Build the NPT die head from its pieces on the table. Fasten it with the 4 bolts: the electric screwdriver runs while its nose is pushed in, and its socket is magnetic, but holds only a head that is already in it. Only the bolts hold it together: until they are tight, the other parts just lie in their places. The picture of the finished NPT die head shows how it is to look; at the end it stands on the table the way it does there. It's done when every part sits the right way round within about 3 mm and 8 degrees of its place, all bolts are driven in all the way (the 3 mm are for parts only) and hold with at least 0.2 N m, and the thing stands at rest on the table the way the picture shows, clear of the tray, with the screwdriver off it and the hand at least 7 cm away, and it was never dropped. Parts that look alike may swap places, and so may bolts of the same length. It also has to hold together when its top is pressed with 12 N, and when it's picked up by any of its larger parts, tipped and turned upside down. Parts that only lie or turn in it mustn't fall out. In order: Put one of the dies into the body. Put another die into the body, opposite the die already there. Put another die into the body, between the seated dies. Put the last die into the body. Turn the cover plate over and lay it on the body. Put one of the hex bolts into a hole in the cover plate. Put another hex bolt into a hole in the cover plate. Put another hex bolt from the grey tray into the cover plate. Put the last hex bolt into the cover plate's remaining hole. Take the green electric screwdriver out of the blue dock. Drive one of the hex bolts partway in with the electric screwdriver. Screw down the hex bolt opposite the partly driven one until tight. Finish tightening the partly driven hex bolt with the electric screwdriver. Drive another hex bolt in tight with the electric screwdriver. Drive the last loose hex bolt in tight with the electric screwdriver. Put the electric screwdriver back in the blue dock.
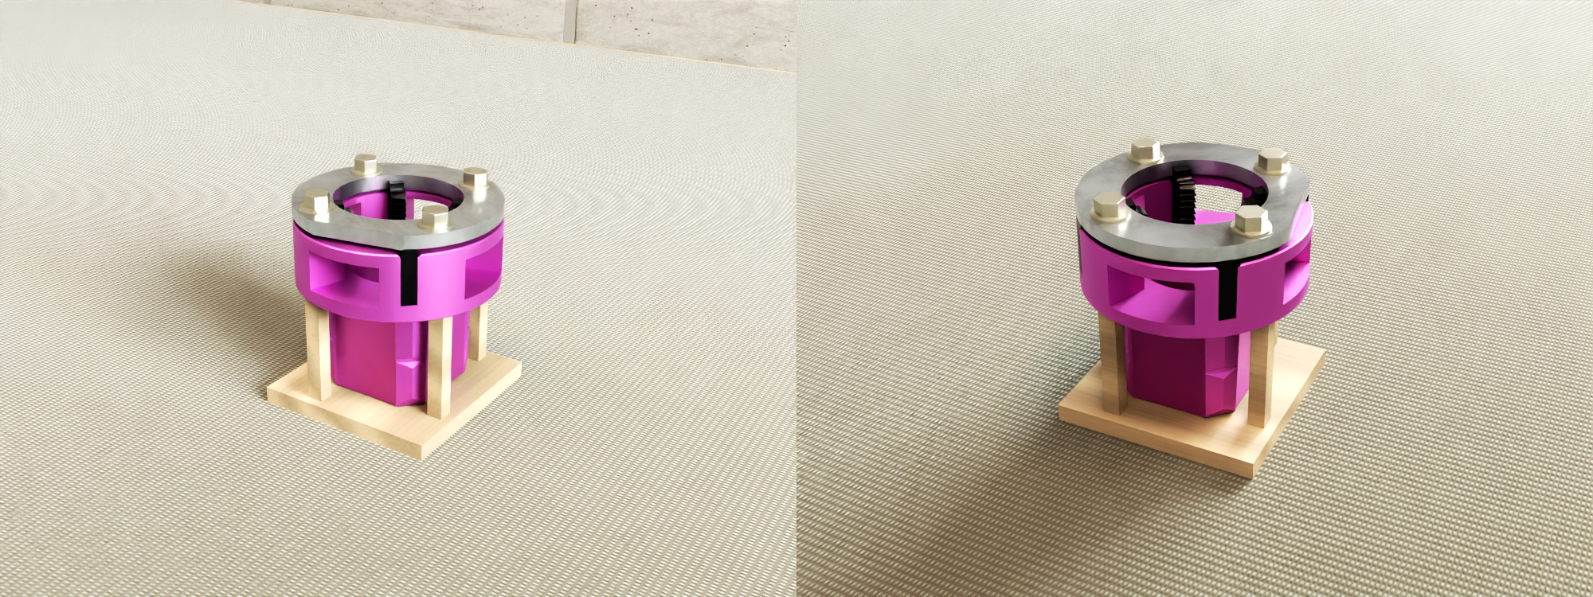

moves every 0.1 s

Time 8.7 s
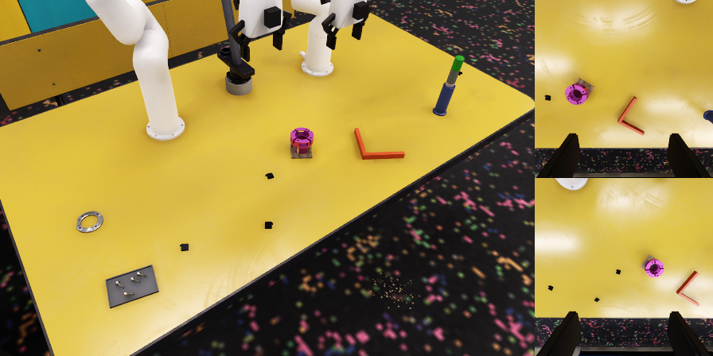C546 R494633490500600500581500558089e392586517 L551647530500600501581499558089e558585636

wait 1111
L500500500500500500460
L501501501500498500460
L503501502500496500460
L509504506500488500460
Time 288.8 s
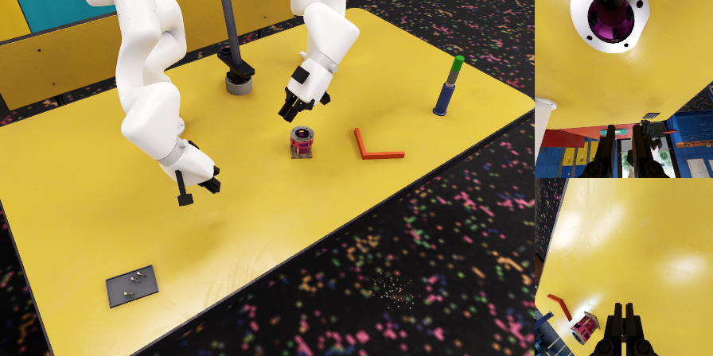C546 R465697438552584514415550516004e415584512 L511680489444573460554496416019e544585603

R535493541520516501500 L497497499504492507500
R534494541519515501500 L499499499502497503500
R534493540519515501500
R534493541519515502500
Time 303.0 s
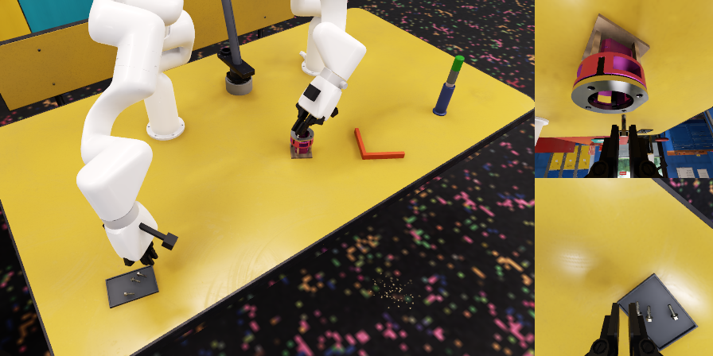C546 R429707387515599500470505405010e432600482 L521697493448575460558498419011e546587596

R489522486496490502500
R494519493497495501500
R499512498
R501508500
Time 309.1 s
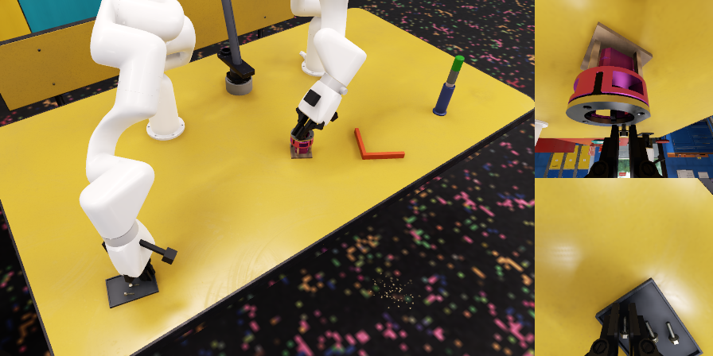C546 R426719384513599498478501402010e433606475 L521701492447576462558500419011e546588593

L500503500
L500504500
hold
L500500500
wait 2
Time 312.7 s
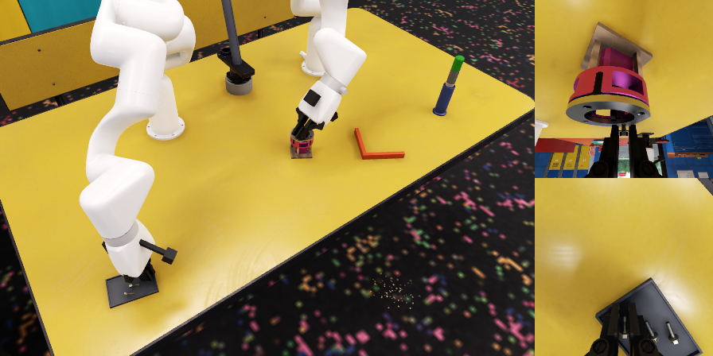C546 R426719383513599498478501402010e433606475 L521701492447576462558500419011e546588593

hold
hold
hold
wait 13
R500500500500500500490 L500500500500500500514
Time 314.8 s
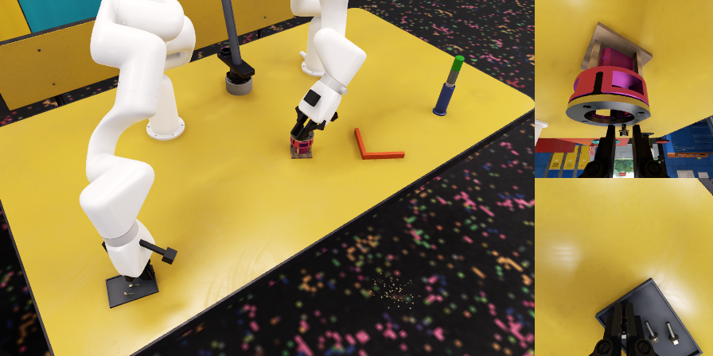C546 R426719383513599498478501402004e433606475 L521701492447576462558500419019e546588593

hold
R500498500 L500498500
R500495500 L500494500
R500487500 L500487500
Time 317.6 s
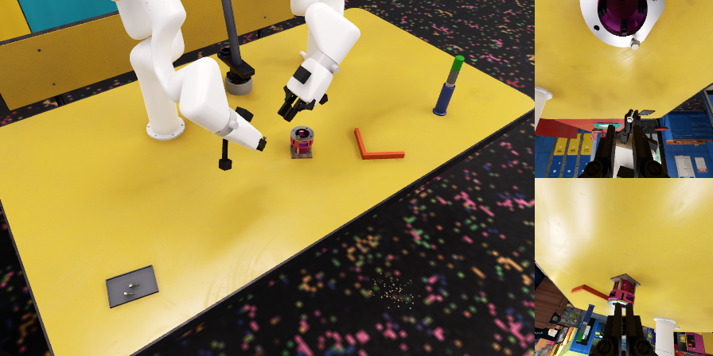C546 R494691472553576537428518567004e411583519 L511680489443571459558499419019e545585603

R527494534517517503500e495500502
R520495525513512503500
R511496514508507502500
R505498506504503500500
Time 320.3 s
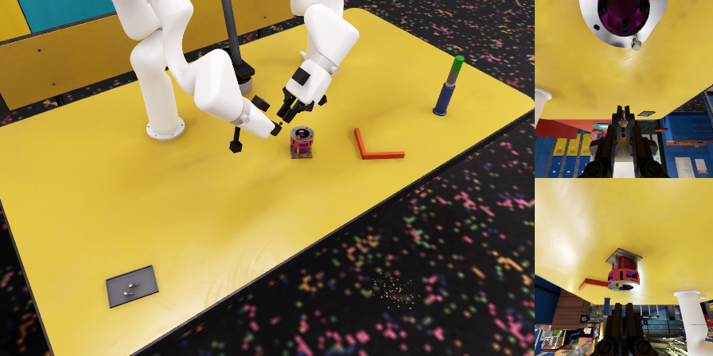C546 R503689483558570541442500581004e410583520 L510681488443571459558500419019e544585601

L493507495
L495506496
L497504498500499501481
hold
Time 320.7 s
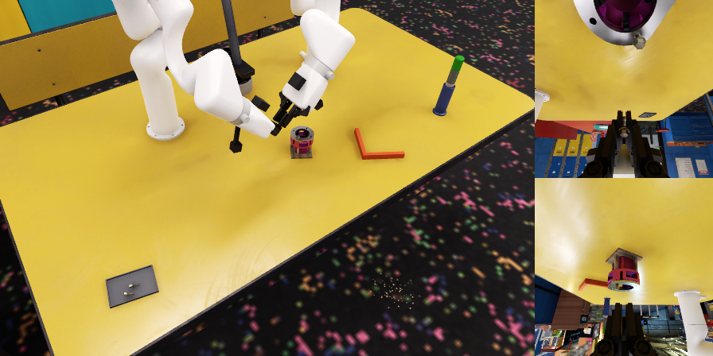C546 R503689484558570541442500581004e410583520 L507684487442571459558500419018e544586599

L500500500500500500500
hold
hold
hold
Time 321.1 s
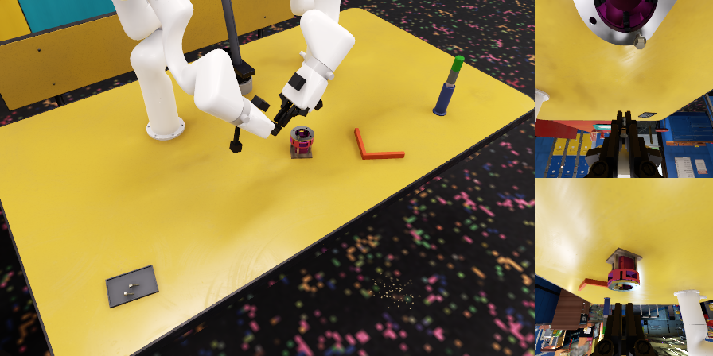C546 R503689484558570541442500581004e410583520 L507684487442571459558500419011e544586598

hold
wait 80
R500500500500500500514
R500500500500500500505
hold
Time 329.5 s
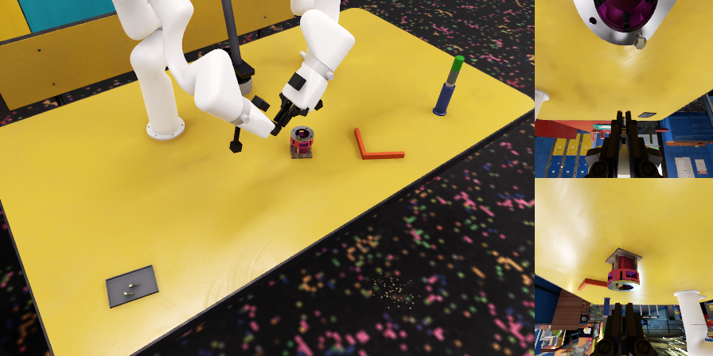C546 R503689484558570541442500581008e410583520 L507684487442571459558500419011e544586598

hold
R499500500
R497499498
R494497495
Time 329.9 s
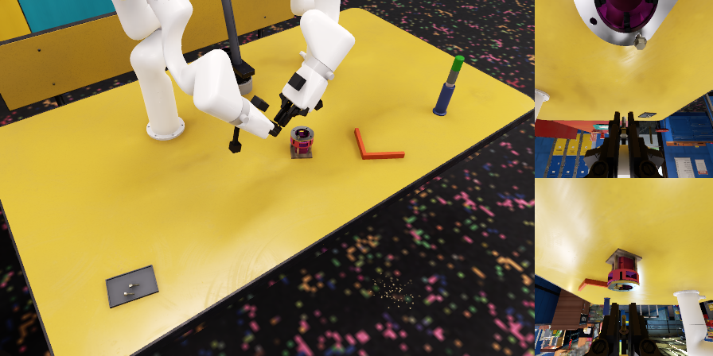C546 R502689483558570541442500581011e409583520 L507684487442571459558500419011e544586598

R487494490
R481492485498499500500
R479495480494494499500 L502501502501500498500
R479500475489489498500 L504503506503500496500
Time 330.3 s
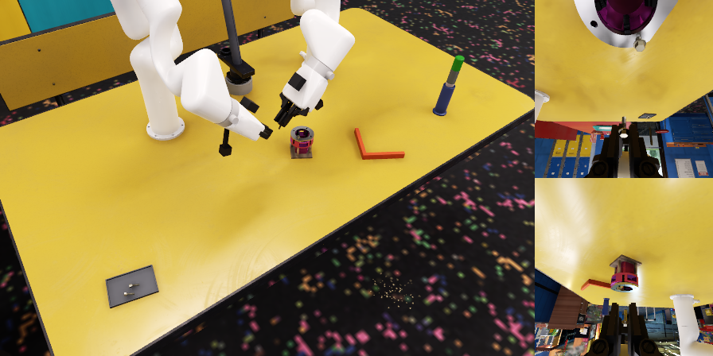C546 R495687477557572540438505578011e406583521 L508684487444572460558500419011e544586599

R476505468484483497500 L510508515508500489500
R471508460479478496500 L516514524513500483500
R468509458477473495500 L519520528515500479500
R468509457477472496500 L518524528515500480500
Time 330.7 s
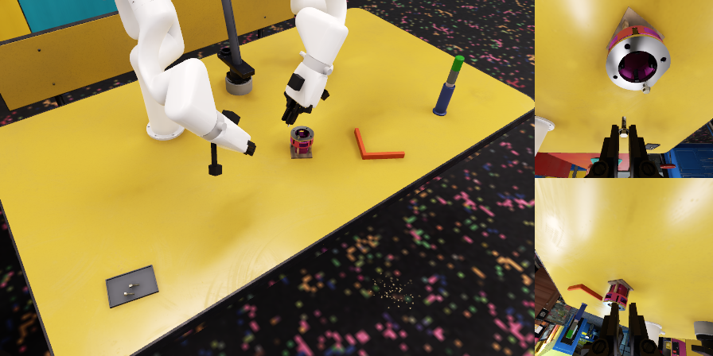C546 R483690461550579535418529550011e410583518 L514690497463589474558501419011e544585602

R468509456478472497500 L513523521511500485500
R468509456479471498500 L508518512506500491500
R466509455479470498500 L503512505503500496500
R467509457480468498500 L502506502
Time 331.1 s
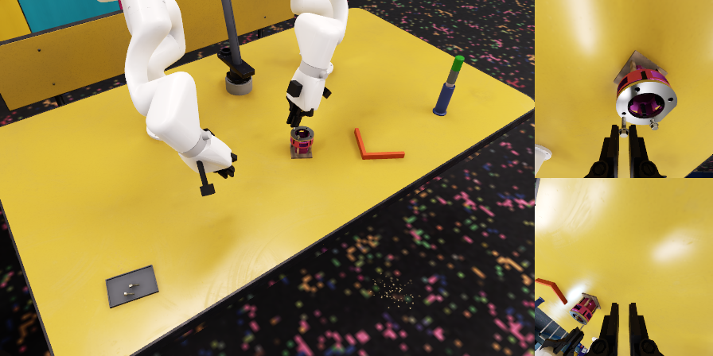C546 R470693442540587528409541502011e417584513 L517697501473594481559501419011e543585601

R467510457481468499500 L500501500
R468509457482469500500
R468509455482468500500
R468509455483468501500
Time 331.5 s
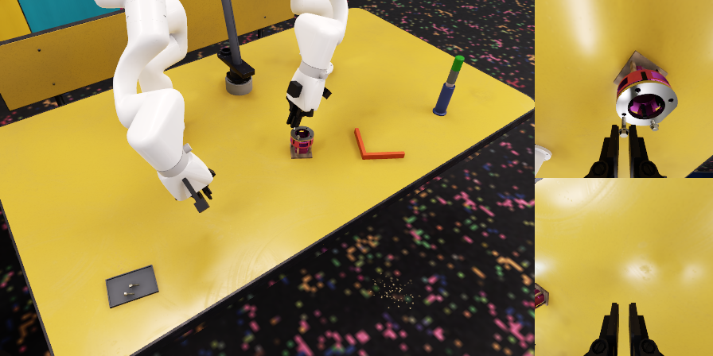C546 R456697424529593521420536452011e424587505 L517697502473594481559501419011e543585601

R468509455485466502500e520512477
R467508456486467502500
R468508457487466503500
R467509456487466503500
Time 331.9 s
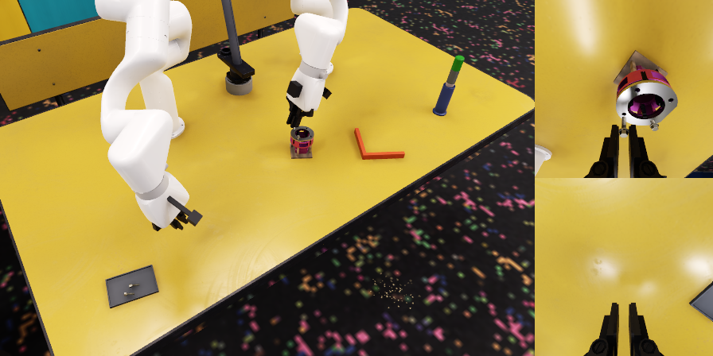C546 R443701406518597514452521415011e431592494 L517697501473594481559501419011e543585601

R470509456488466504500
R467510456489466505500
R468512457490466506500
R469514459492467506500
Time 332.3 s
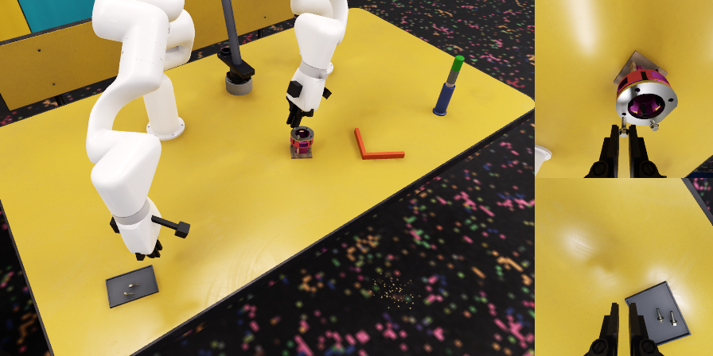C546 R430705388506600505497505400011e433599483 L517697501473594481559501419011e543585601

R475519465494471505500e502521475
R481522472495478504500
R489524483497487503500
R493520491498494502500
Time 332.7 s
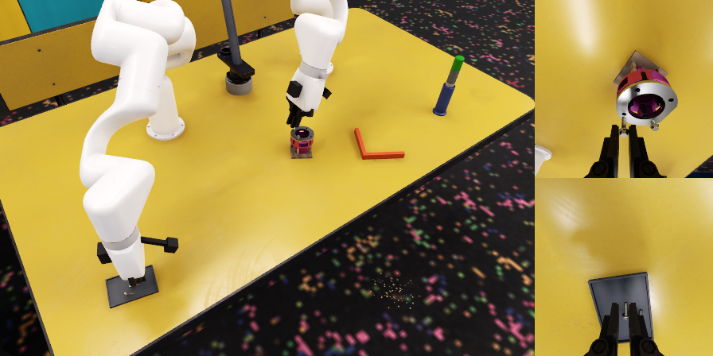C546 R423714378500600501524501403011e433607474 L517697502473594481559501419011e543585601

R499513498
R500507500499499500500
R500502500
hold
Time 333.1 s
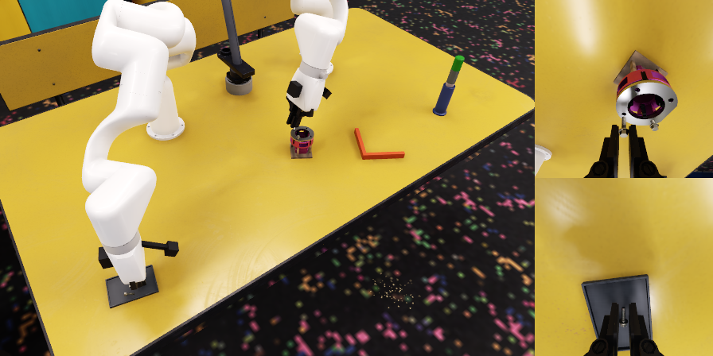C546 R423716378500600500526500403011e433609472 L517697501473594481559501419011e543585601

hold
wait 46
R500501500
L499500500
R500503500 L499501500
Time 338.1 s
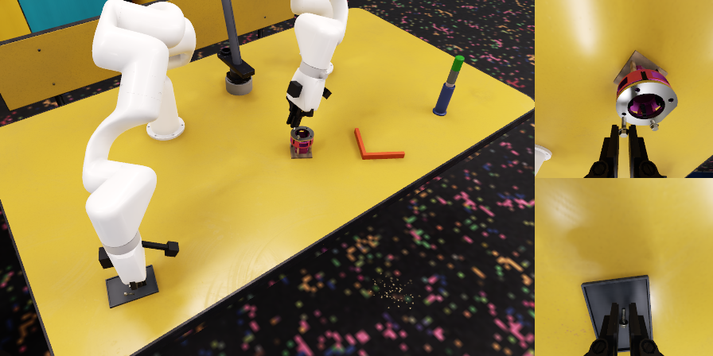C546 R423717378500600500526500403011e433609472 L517697501473594481559501419011e543585601

R500505500 L499503500
R500506501 L500504500
R500506501 L500505500
R500505500 L500504500
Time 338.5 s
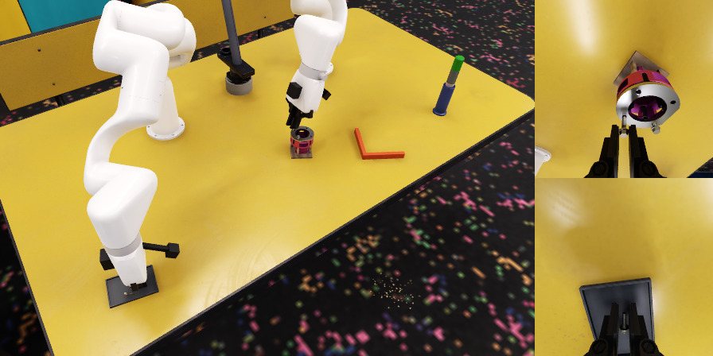C546 R423719378500600500526500403011e433609472 L517698501473594481559501419011e543586600

R500505500 L500504500
L500504500
R500500499 L500505500
L500504500
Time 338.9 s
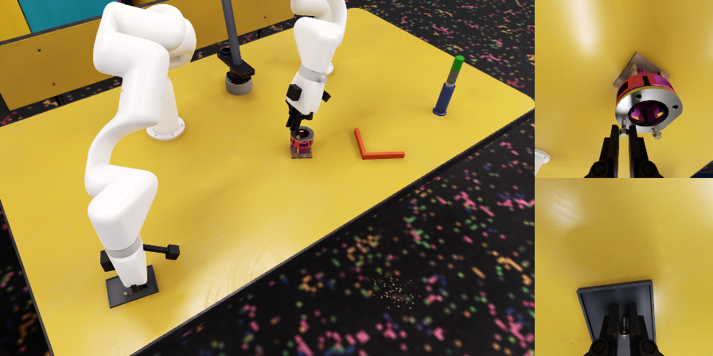C546 R423720378500600500526500403011e433610471 L517700501473594481559501419011e543586599

L500503500
L500502500
L500503500
L500502500
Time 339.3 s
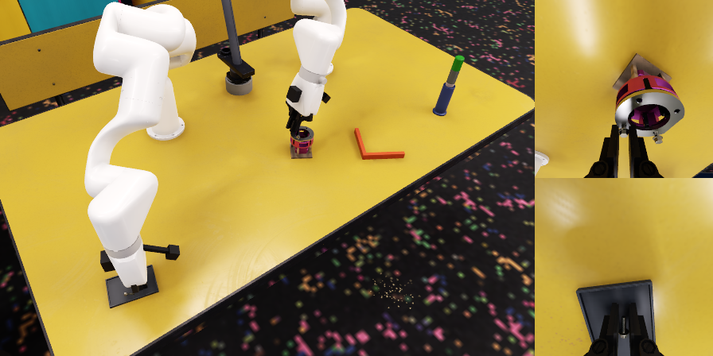C546 R423720378500600500526500403011e433610471 L517701501473594481559501419011e543586598

L500503500
hold
L500500500
hold
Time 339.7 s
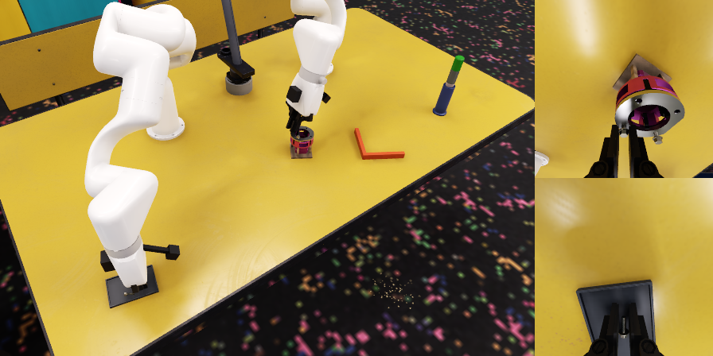C546 R423720378500600500526500403011e433610471 L517701501473594481559501419011e543586598

hold
hold
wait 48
R500500500500500500489 L500500500500500500515
L500500500500500500508
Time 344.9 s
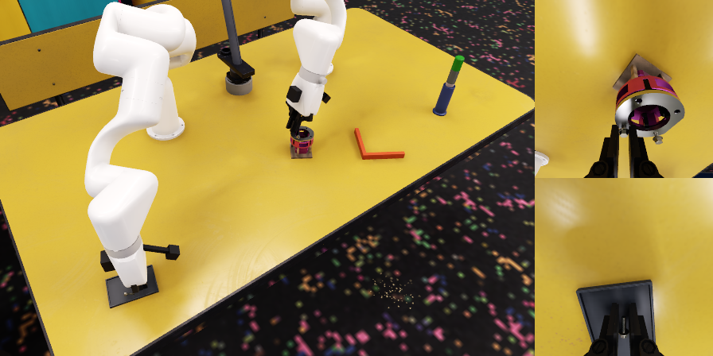C546 R423720378500600500526500403011e433610471 L517701501473594481559501419011e543586598

hold
hold
hold
hold
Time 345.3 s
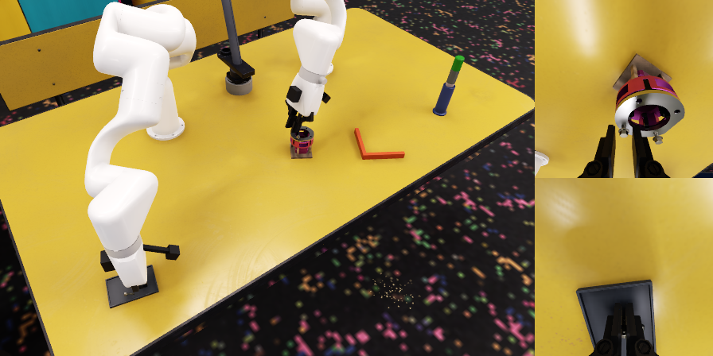C546 R423720378500600500526500403004e433610471 L517701501473594481559501419019e543586598

hold
hold
R500499500 L500499500
R500496500 L500496500
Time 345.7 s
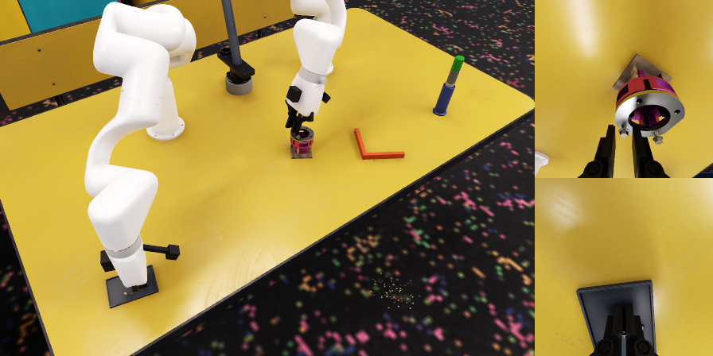C546 R423720378500600500526500403004e433610471 L517701502473594481559501419019e543586598

R500491500 L500491500
R500482500 L500483499
R501476502500501500500 L499476497499500502500
R505474507501505499500 L496473491495500507500
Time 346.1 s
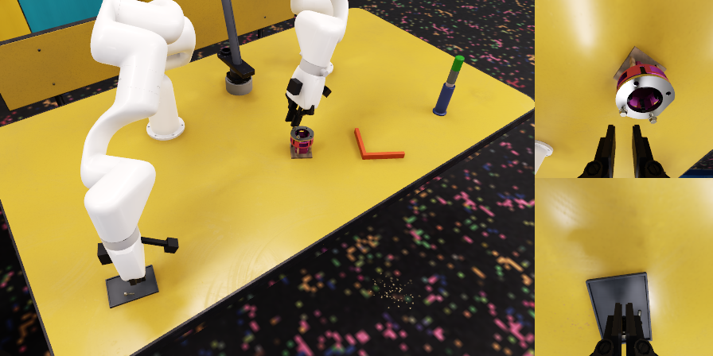C546 R423712378500600500524500403004e433607474 L517693501471594480559501419019e544585602

R511480514503511498500 L493475485491500512500
R519486525504519496500 L489475480488500518500
R526490534506525495500 L487473476485500521500
R529492539507529495500 L489478479486500518500
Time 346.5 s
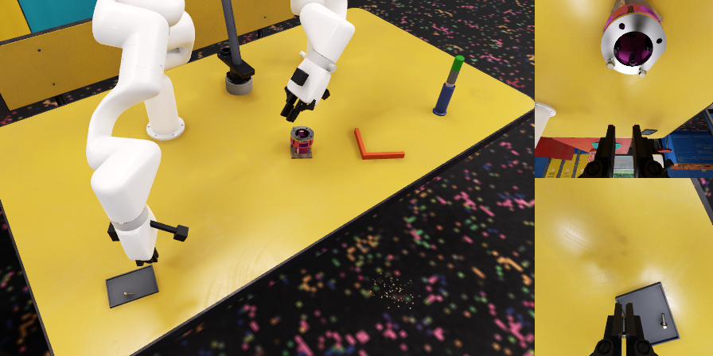C546 R431707389507600505496505400004e433601481 L512683492449579464559501419019e544585604

R532493541508531495500 L491485484490500513500
R533493543509532495500 L495492492495500507500
R533493544511532495500 L499496496498500503500
R533492542511531496500e497487525 L500499499499500501500
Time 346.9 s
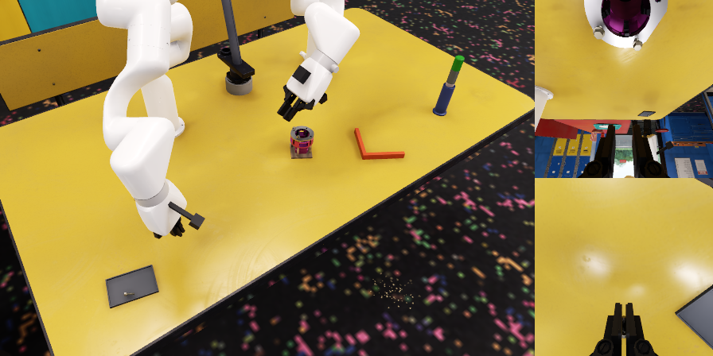C546 R443704405516598511458517411004e432594492 L510680489443571459558500419019e544585603

R533491543512531497500
R533490543513531498500
R532491542514531498500
R534492543515531499500
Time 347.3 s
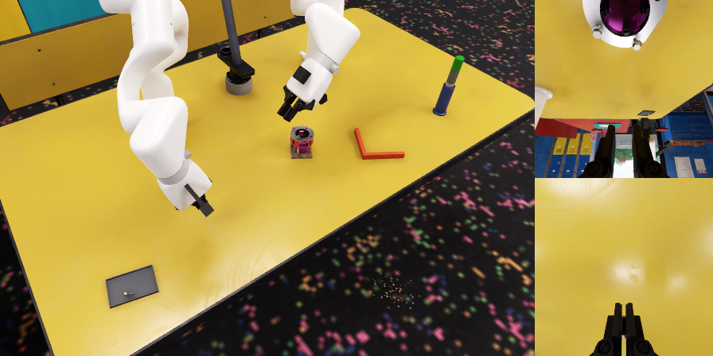C546 R458700425528594520423534447004e428588502 L510680489442571459558500419019e544585603

R533493542515530500500
R533493543516530500500
R534493544517530500500
R533491542517529501500
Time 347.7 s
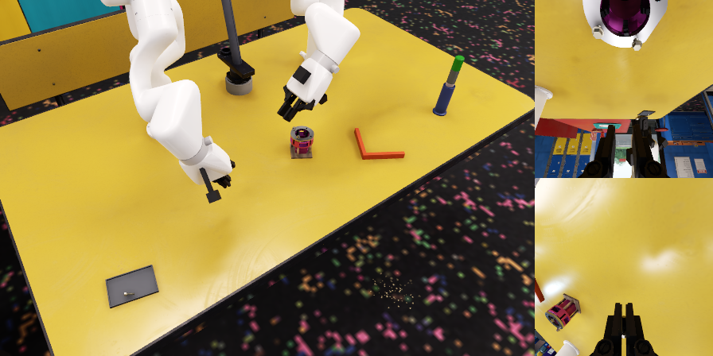C546 R472697442537589527409540492004e421585510 L510680489443571459558500419019e544585603

R533491542518528501500
R533492543519528502500
R532493543520528502500
R533491543520527503500
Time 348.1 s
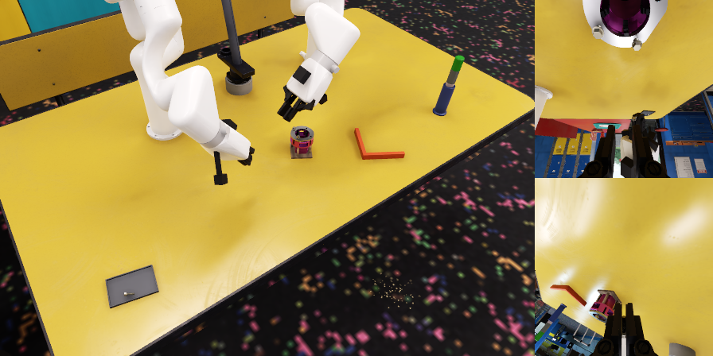C546 R485694460547582534414533538004e415583515 L510680489443571459558500419019e544585603

R532491543521526503500
R532491542521525504500
R530492539521524504500
R528492536519521504500
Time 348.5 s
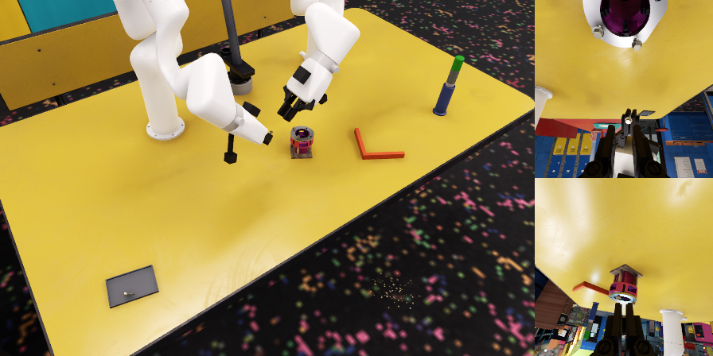C546 R498690477554574539432512572004e411583519 L510680489443571459558500419019e544585603

R520495527516516503500
R514496518511510502500
R506499508505505501500
R502499503
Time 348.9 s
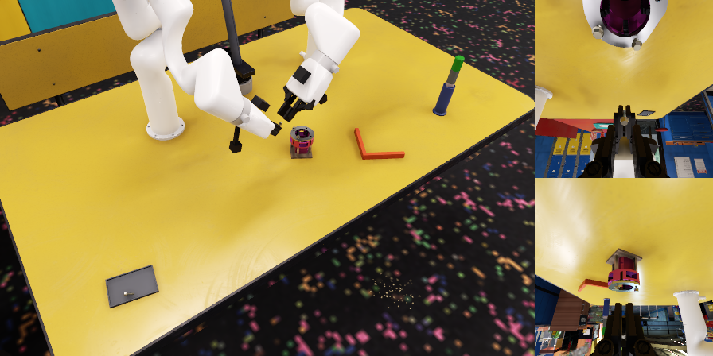C546 R503689483557571541442500581004e410583520 L510680489443571459558500419019e544585603

hold
hold
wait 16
L498502499
L496504497
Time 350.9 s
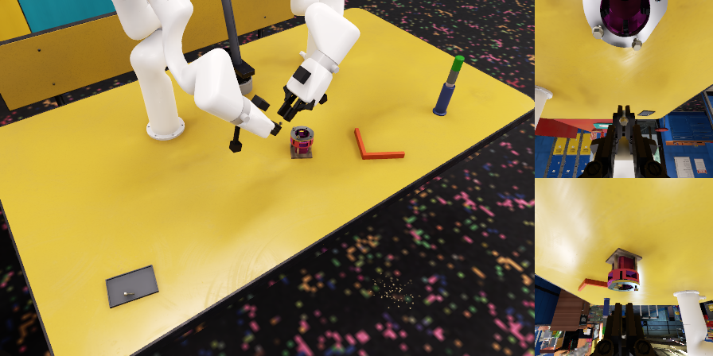C546 R503689483558571541442500581004e410583520 L510680489443571459559500419019e544585603

L494506496
L494507495
L494507496
L495504497
